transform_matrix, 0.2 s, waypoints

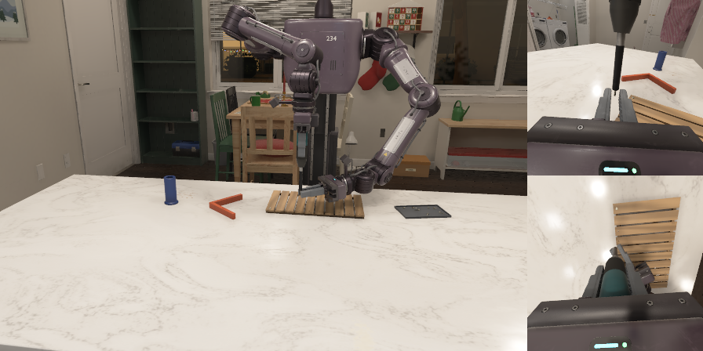R 529 -36 972, 0 0 -100, -100 0 0, 33. L 524 -28 837, 42 -90 -10, -91 -42 0, 12. Base. Camera 1741 43 1273, -94 -15 -30, -16 99 0
right matrix: -0.001 -1.000 0.000 0.529 -1.000 0.001 -0.001 -0.036 0.001 0.000 -1.000 0.972; gripper: 0.033
left matrix: 0.045 -0.907 0.418 0.524 -0.089 -0.420 -0.903 -0.028 0.995 0.004 -0.099 0.837; gripper: 0.012
base: 0.000 0.000 0.000

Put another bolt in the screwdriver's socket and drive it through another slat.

right matrix: -0.001 -1.000 0.001 0.529 -1.000 0.001 0.000 -0.036 0.000 -0.001 -1.000 0.975; gripper: 0.000
left matrix: 0.044 -0.907 0.418 0.521 -0.089 -0.421 -0.903 -0.022 0.995 0.002 -0.099 0.838
